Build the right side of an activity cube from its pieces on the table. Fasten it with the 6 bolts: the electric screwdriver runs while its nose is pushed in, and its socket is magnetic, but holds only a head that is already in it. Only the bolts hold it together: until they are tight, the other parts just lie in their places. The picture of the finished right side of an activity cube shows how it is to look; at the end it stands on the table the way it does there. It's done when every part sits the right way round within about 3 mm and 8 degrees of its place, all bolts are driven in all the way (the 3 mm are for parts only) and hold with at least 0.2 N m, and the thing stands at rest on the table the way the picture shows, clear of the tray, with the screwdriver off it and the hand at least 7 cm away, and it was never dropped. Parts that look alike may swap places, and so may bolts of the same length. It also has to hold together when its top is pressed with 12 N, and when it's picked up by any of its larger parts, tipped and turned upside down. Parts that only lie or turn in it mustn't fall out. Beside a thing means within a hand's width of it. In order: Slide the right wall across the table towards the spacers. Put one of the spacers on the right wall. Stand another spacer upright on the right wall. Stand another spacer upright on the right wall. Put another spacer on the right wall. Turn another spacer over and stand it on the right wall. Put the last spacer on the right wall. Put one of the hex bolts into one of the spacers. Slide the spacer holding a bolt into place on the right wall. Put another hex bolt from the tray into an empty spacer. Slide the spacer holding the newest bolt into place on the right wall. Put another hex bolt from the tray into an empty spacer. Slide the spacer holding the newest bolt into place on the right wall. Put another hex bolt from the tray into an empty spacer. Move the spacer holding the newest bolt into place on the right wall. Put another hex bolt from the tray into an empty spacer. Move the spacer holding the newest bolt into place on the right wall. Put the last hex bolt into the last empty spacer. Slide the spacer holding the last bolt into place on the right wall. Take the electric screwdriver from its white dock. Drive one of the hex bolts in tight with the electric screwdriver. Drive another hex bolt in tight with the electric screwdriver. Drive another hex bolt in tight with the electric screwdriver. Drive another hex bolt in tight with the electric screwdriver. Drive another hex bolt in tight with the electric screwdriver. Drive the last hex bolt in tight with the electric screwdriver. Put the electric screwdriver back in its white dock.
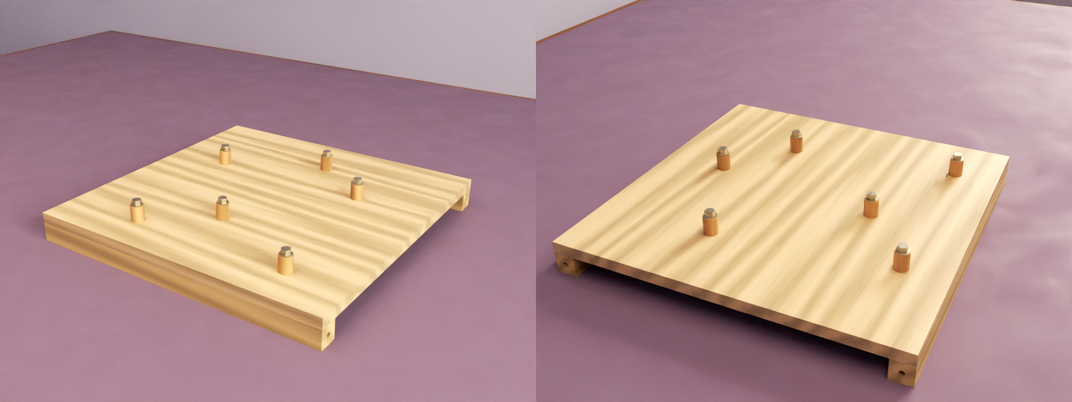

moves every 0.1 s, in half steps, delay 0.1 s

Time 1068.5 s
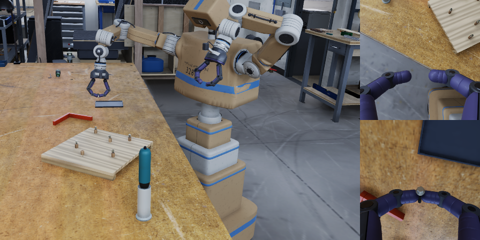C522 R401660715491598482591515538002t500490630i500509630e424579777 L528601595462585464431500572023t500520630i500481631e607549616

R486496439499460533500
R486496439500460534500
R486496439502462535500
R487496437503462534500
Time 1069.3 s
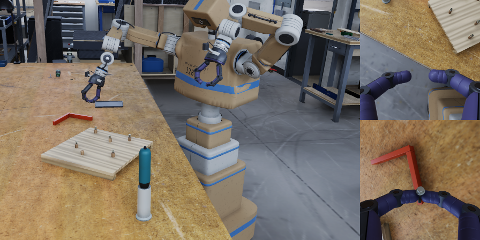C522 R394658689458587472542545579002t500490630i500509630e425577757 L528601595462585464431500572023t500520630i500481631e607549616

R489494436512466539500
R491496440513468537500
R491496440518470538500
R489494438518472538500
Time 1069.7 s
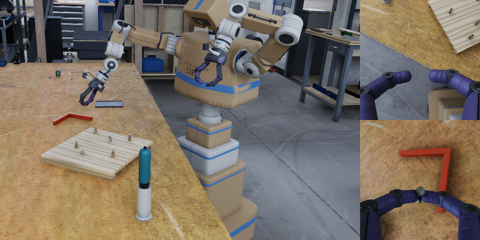C522 R391657675444577469509543590002t500490630i500509630e429578744 L528601595462585464430500572023t500520630i500481631e607549616

R490492437519472540500
R492494438519472540500e530526436
R492496438521474541500 Le497496497
R491496440523476541500e532542440
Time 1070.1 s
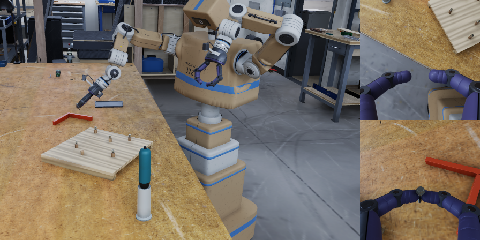C522 R388656661431564466480528594002t500490630i500509630e436582730 L528602595462585464430500572023t500520630i500481631e607550617

R492494441522480536500
R493502452520482532500e532550456
R497498463515486526500
R498498480510492516500e515530482
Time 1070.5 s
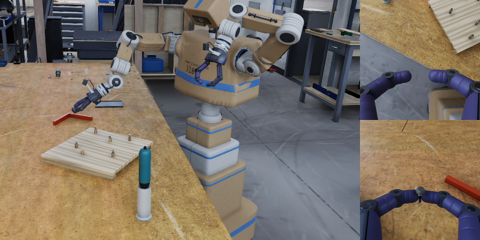C522 R386656649421551465462505592002t500490630i500509630e442590721 L528602595462585464431500572023t500520630i500481631e607550617

R498492493504498508500 Le495492496
hold
R500494503499500502500
hold
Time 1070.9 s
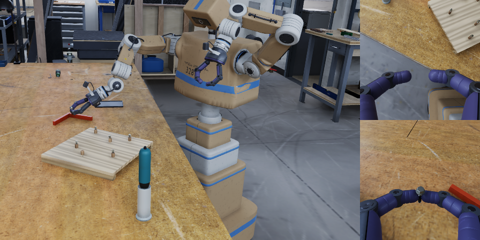C522 R386655647419548465460500592002t500490630i500509630e444591719 L528601595462585464431500572023t500520630i500481631e607549616

hold
hold
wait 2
B501501501
B505507504
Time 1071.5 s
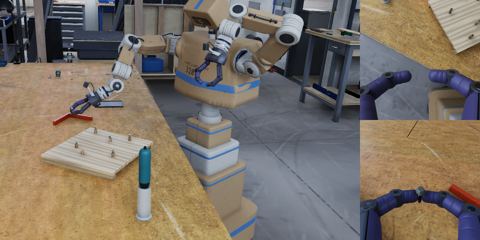C522 R386656647419548465460500592002t500490630i500509630e444591719 L528601595462585464431500572023t500520630i500481631e607549616

B512517510
B520529518
B526539524
B532547528
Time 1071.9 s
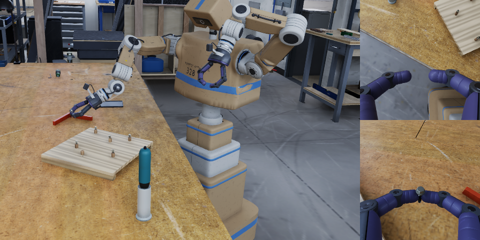C522 R390656631421548461456501590002t500490630i500509630e447591701 L534601585464585462428500569023t500520630i500481631e614549606

B534550530
B535552532
B532548530
B529543526
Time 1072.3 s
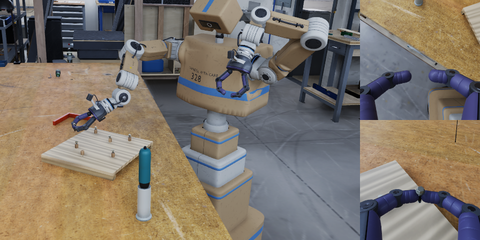C522 R405656592425548455449500586002t500490630i500509630e454591667 L552602558467585459422500563023t500520630i500481631e630549588

B523534520
B516522513
B508511507
Ri500499500
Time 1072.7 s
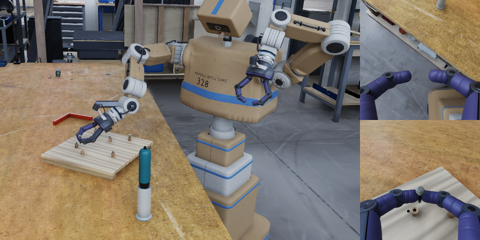C522 R414655570427548451445500583002t500490630i500509630e458590651 L563601544469585458419499559023t500520630i500481631e637549579

hold
hold
Ri500498499
hold
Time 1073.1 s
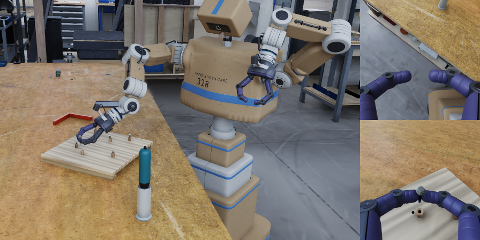C522 R415655570427548451444500583003t500490630i500509630e458591651 L564601544469585457419500558023t500520630i500481631e638549579

hold
hold
hold
hold
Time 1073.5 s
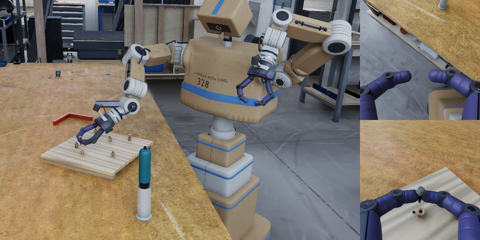C522 R415656570427548451444500583002t500490630i500509630e458591651 L564601544469585458419500558023t500520630i500481631e638549579

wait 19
R499500506
R499510508
R499516508
R499510508
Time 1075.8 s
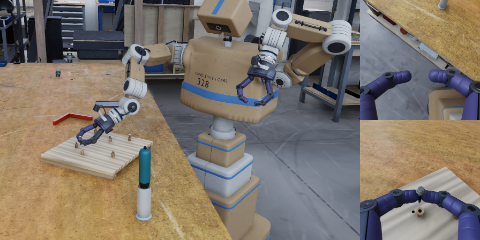C522 R414657570427548451444500583002t500490630i500509630e458592651 L564601544469585458419500558023t500520630i500481631e638549579

R499500506
hold
hold
hold
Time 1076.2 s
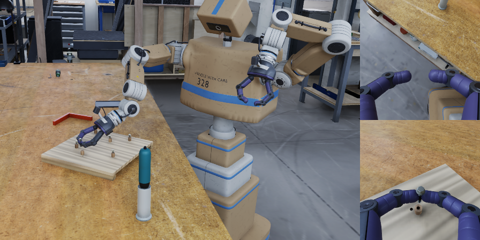C522 R414658571427548451444500583002t500490630i500509630e458592651 L564601544469585458419500558023t500520630i500481631e638549579

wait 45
R503500503
R507502505
R508506506
R505510506
R502512506500502500500
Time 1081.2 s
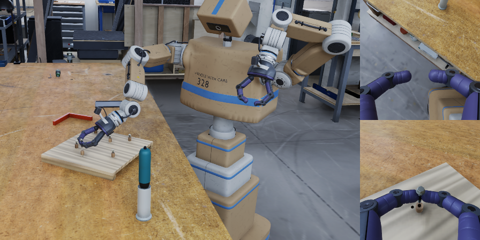C522 R416659571427548451444500583002t500490630i500509630e458593651 L564601544469585458419500558023t500520630i500481631e638549579

R501510504
hold
R500498503
hold
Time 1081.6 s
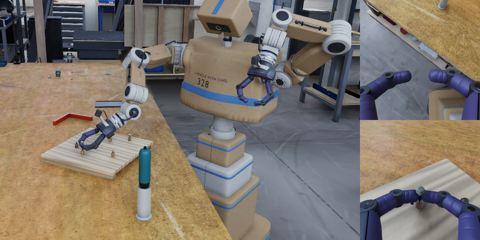C522 R416662571427548452445500583002t500490630i500509630e459594651 L564601544469585458419500558023t500520630i500481631e638549579

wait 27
R500498503
R500500503
R500502503
R498502501
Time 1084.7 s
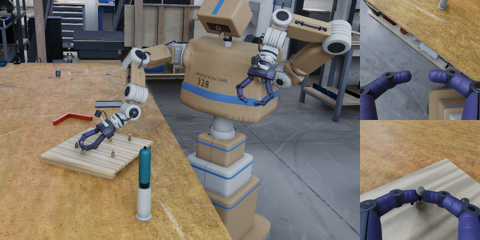C522 R415662571427548452445500584002t500490630i500509630e459595651 L564601544469585458419500558023t500520630i500481631e638549579

R498502501
hold
hold
hold
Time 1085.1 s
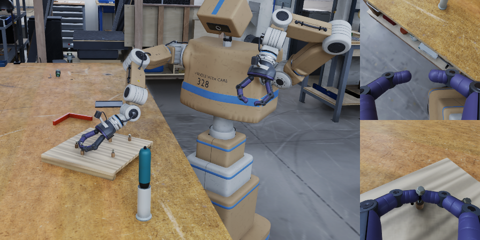C522 R415663571427548452445500583002t500490630i500509630e459595650 L564601544469585458419500558023t500520630i500481631e638549579

hold
hold
hold
hold
hold
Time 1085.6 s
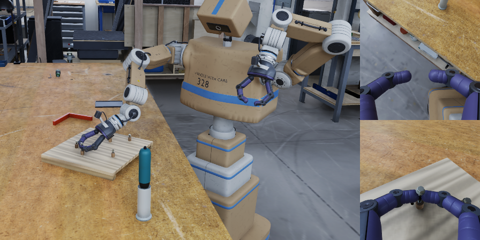C522 R415663571427548452445500583002t500490630i500509630e459595650 L564601544469585458419500558023t500520630i500481631e638549579

hold
hold
hold
hold
hold
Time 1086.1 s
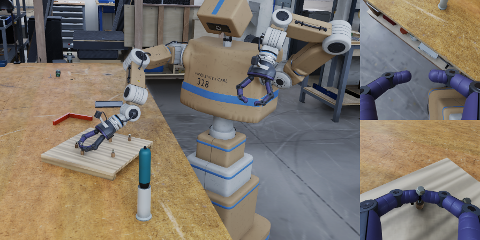C522 R415663571427548452445500583002t500490630i500509630e459595650 L564601544469585458419500558023t500520630i500481631e638549579

hold
hold
hold
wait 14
R500500503
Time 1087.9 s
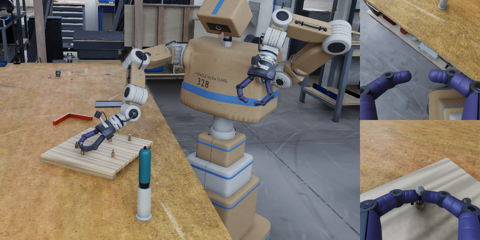C522 R415663571427548452445500583002t500490630i500509630e459595650 L564601544469585458419500558023t500520630i500481631e638549579

R500502503
hold
R499498506
hold
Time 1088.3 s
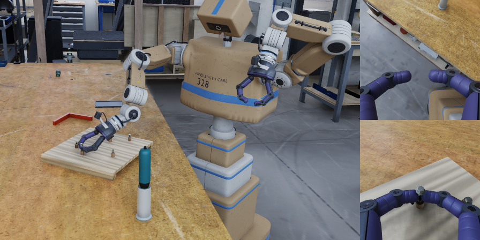C522 R415663571427548452445500583002t500490630i500509630e459596650 L564601544469585458419500558023t500520630i500481631e638549579

hold
hold
hold
hold
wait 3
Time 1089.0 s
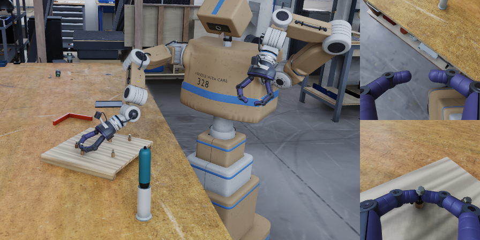C522 R415663571427548452445500583002t500490630i500509630e459596650 L564601544469585458419500558023t500520630i500481631e638549579

hold
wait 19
R500498503
R500500503
R500502503t500501500i500499499
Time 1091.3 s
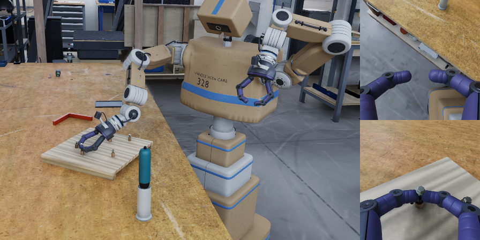C522 R415663571427548452445500583002t500490630i500509630e459596650 L564601544469585458419500558023t500520630i500481631e638549579

Rt500499500i500499500
Rt500498500i500502500
Rt500496500i500505500
Rt500491500i500510500
